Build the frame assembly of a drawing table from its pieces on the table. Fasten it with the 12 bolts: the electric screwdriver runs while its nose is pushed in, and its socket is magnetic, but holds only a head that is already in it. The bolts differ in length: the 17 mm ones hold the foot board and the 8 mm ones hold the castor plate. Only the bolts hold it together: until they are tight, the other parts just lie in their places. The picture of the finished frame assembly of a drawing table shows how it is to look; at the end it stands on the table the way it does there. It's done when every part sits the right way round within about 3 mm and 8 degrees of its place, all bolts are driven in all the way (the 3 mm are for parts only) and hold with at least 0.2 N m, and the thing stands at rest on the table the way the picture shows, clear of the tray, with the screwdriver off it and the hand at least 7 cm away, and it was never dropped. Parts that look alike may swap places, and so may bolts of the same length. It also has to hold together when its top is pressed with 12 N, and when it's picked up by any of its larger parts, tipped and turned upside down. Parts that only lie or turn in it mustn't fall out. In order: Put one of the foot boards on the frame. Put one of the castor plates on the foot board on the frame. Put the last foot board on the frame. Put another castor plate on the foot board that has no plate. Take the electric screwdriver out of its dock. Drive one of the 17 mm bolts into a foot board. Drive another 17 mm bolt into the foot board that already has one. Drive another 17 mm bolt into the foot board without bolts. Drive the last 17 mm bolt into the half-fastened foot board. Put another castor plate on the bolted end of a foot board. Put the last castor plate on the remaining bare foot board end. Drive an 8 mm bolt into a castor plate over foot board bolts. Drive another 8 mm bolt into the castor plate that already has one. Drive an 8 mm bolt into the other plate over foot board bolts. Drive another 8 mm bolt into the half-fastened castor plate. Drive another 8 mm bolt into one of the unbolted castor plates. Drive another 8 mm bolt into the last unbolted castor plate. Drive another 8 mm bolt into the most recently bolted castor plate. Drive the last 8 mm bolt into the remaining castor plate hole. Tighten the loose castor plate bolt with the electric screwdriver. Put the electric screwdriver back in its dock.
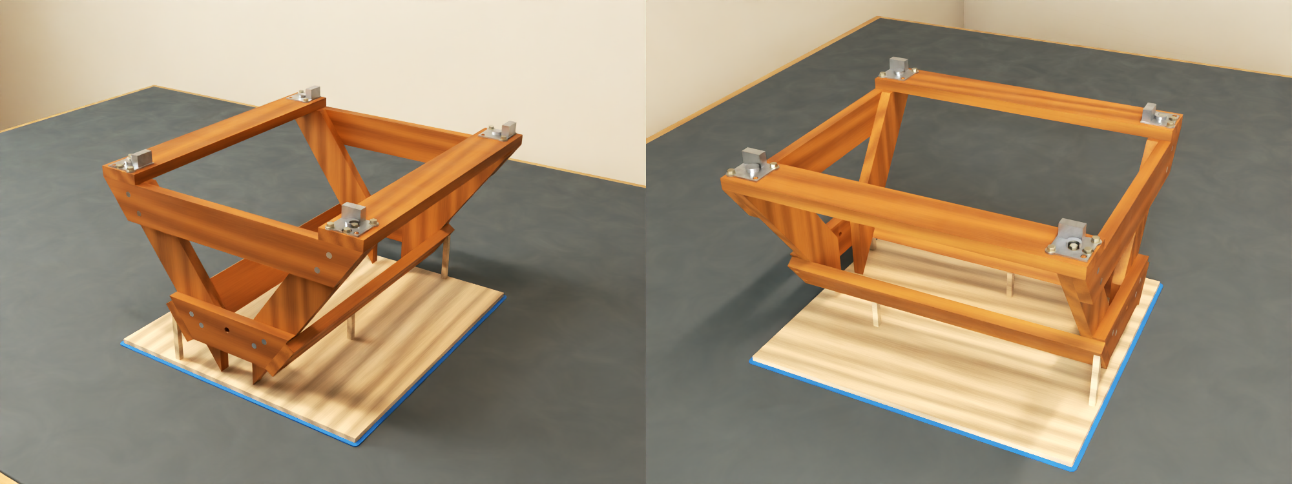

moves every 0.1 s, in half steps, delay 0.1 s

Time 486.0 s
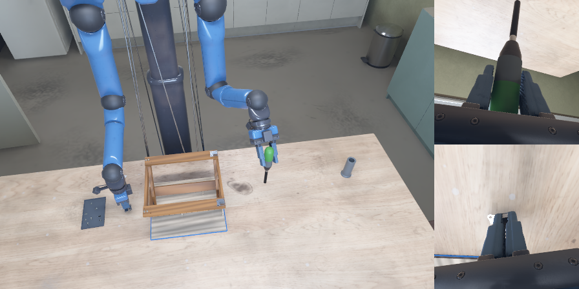C548 R395816452500600500470500596007e387733528 L543744446519576438595501530038e496733545

R528420458498562501500
R530420456499564503500
R528422458499566503500
R527420459497568503500
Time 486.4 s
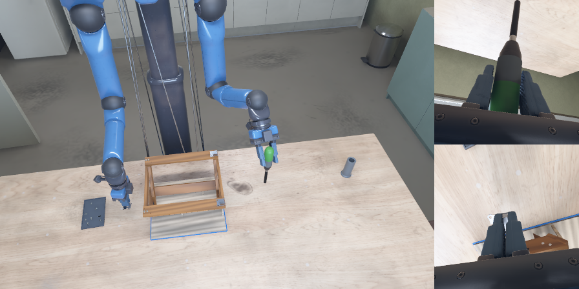C548 R402796442497600499523502597007e389732521 L543744446519576438595501530038e496733545

R527422461494566502500
R530424462494566502500
R534428462496568500500
R540432465497568499500
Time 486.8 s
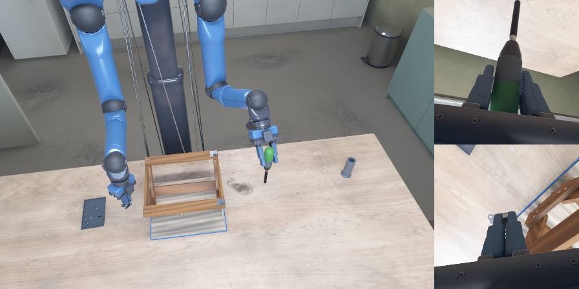C548 R409779433494600497568506573007e392730512 L543744446519576438595501530038e496733545

R549440465499566496500
R559448465498566494500
R572462469500562494500
R578480473503554490500
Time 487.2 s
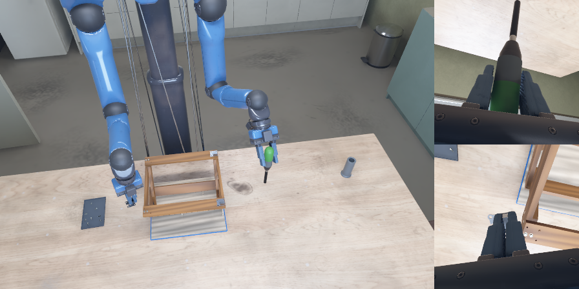C548 R422768425496600498595505532007e399726500 L543744446519576438595501530038e496733545

R564504483503540490500
R540526492501524493500
R519536499500510496500
R504530500
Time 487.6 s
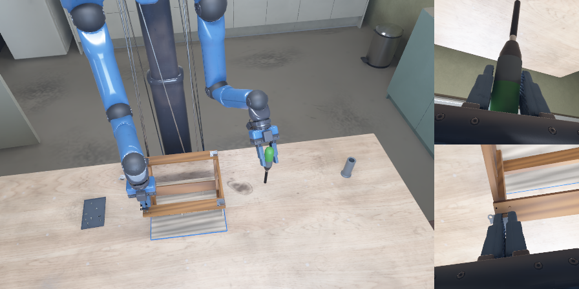C548 R432772422500600500599500511007e402723496 L544744446519576438595501530038e496733545

R498520501500500500500
hold
hold
hold
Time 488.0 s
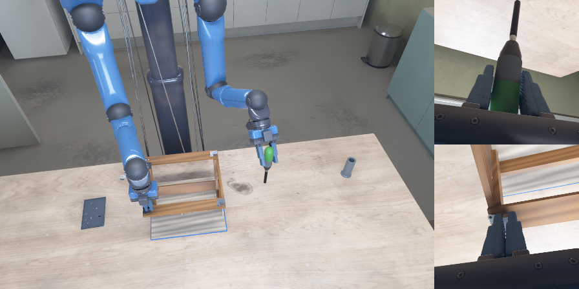C548 R432775422500600500599500511007e402723496 L543744446519576438595501530038e496733545

hold
hold
hold
hold
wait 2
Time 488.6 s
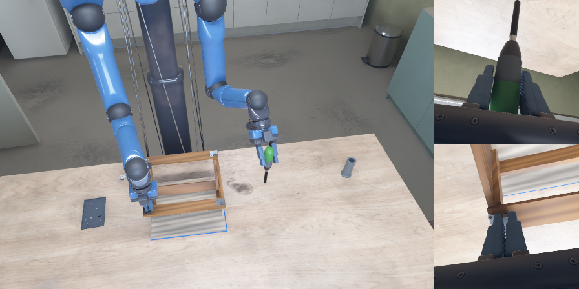C548 R432775422500600500599500511007e402723496 L543744446519576438595501530038e496733545

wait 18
R501500502
R501502502500502500500
hold
R498502501
R498502501
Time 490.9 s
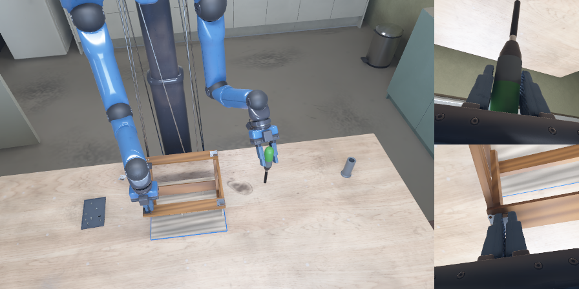C548 R432775422500600500599500511007e402723496 L543744446519576438595501530038e496733545

R498504501
hold
R500502500
R501504502
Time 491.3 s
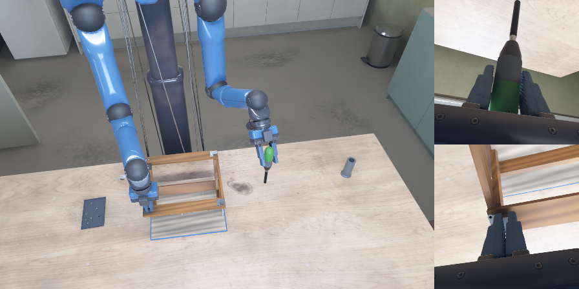C548 R432776422500600500599500511007e402723496 L543744446519576438595501530038e496733545

hold
hold
R500502500
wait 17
R500502500500500500514
R500502500500500500513
hold
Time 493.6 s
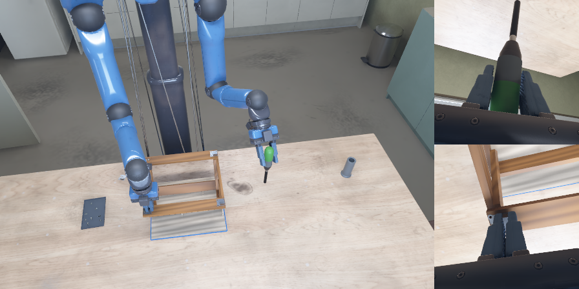C548 R432776422500600500599500511007e402723496 L543744447519576438595501530038e496733545

hold
hold
hold
R498496501
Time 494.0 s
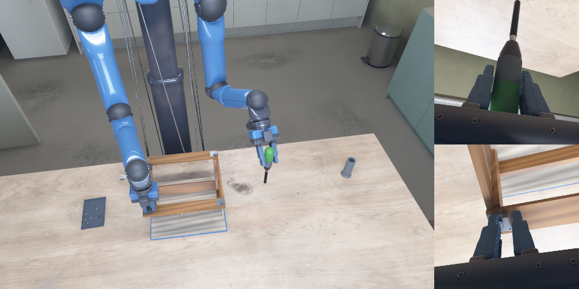C548 R432777422500600500599500511020e402723496 L544744446519576438595501530038e496733545

R498488501
R499476503
R500460500
R500456500
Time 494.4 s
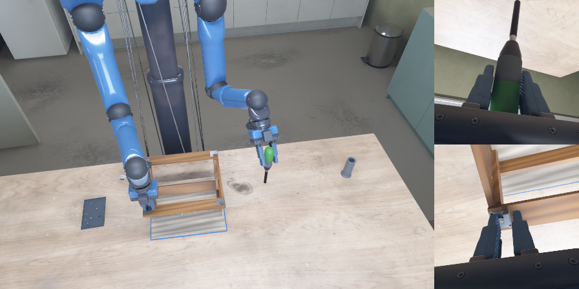C548 R432772423500600500599500511020e402723496 L543744446519576438595501530038e496733545

R500464500
R500478500
R500490500
hold
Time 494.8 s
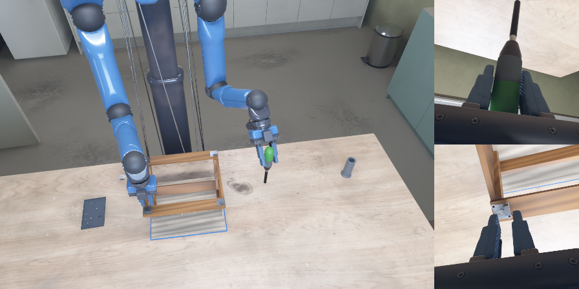C548 R432766422500600500599500511020e402723495 L543744446519576438595501530038e496733545

hold
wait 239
R500498504500498500500
R498498512499494498500
R497500525497486499500
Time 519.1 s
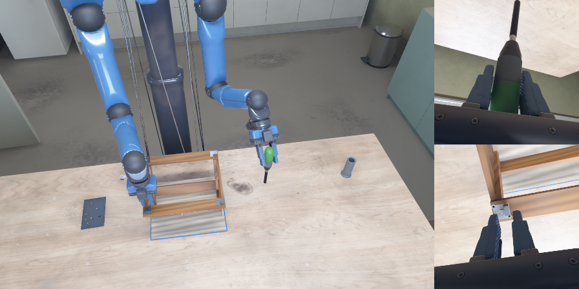C548 R432766424501600500599499514020e402723496 L544744446519576438595501530038e496733545

R496502543496478500500
R494502561494468500504
R493502578494460500500
R491502590491454499500
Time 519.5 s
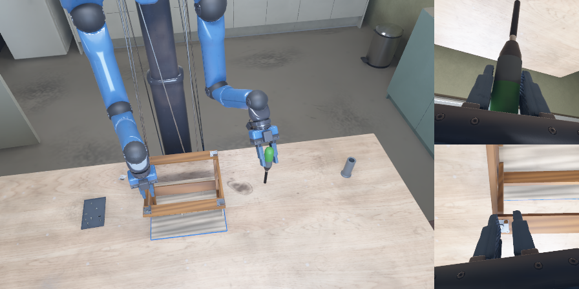C548 R431767438501600495592501540020e398729509 L544744446519576438595501530038e496733545

R492502592490452497500
R493502594490450497505
R494500593491452499500
R494500587491456499497
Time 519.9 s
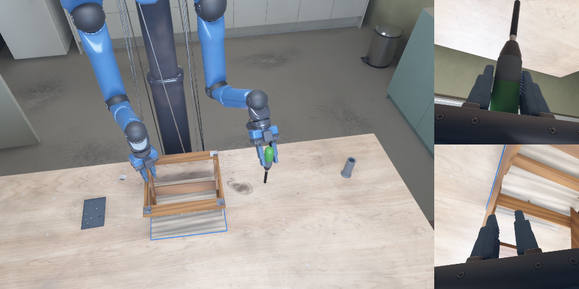C548 R430767459506599488571504570025e390733530 L543744446519576438595501530038e496733545

R496502575493462499500
R495502558495470498500
R496500538497480499500
R500500522497490499500 L500498500500498500500
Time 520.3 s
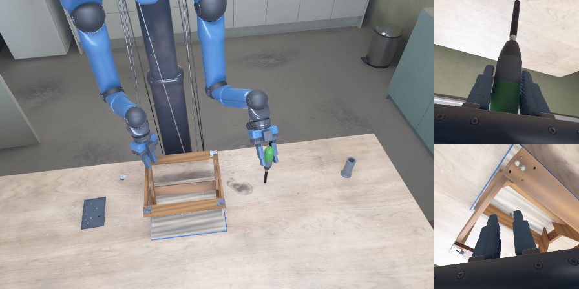C548 R429767470509599486556506582022e382733542 L543743447519576438595501530038e496733545

R501500508500496500500
hold
hold
hold
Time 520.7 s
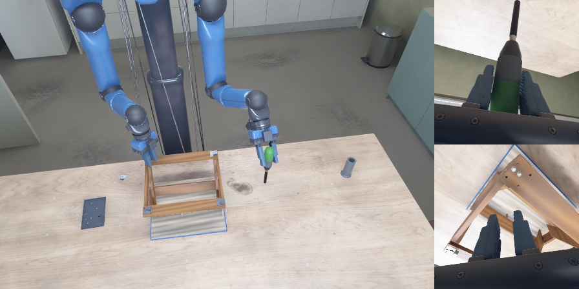C548 R429767471509599486555506583022e382733543 L544744446519576438595501531038e496733545

hold
B500499500
B498496503
B494491507
L496496501 B490485511
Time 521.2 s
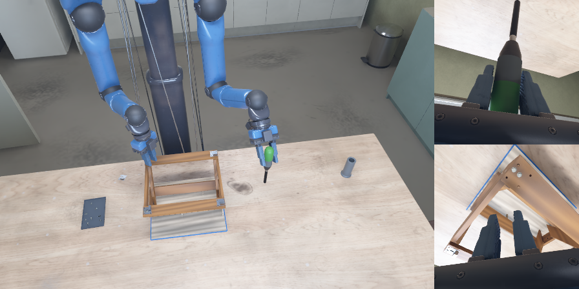C548 R428767471509599487554506584022e380733543 L543744449520577439595501532038e494733546

B487479515
B484473519
B482468522
B480465525
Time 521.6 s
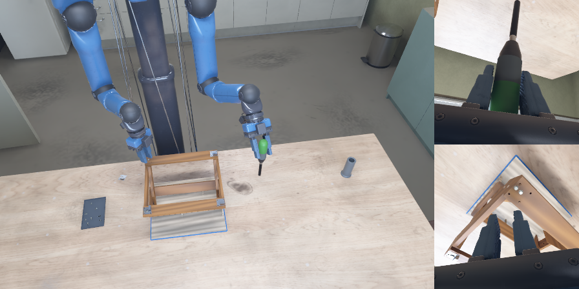C548 R421767476510599487549506587022e369733545 L537744460523576440593501537038e483733555

B478462528
B476459529
B475457530
B475456532
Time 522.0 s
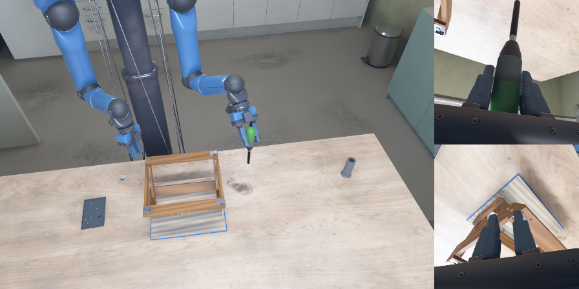C548 R410767483511599488541506591022e351733547 L526744476528576442589501545038e464733566

B475456532
B475457531
B475459529
B477461528
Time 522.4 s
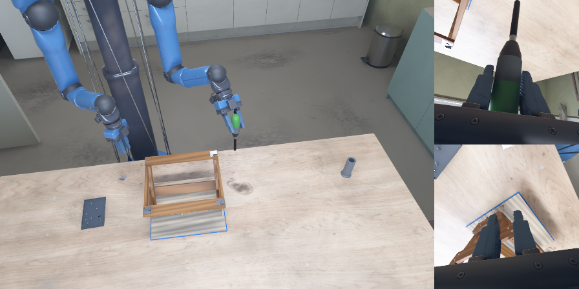C548 R395767489513599489532506595022e333733547 L511743495535576445584501554038e443733577

B479464526
B482468523
B484473520
B486477516
